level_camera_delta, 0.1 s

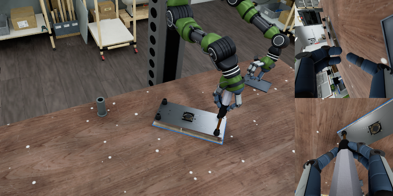R 317 712 733, 0 100 0, -71 0 70, 19, tips 0 -18 145, 12 17 146, -12 20 146. L 551 840 1082, -78 42 -46, 45 89 3, 9, tips 0 14 129, 12 -12 131, -12 -13 131. Base. Camera 1683, 1 68 73, 100 -2 0

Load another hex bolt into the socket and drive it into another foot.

R500499500500500500486t500528486i500477489m500475488 L505511516498525471501t500500500i500500500m500500500 B500500500
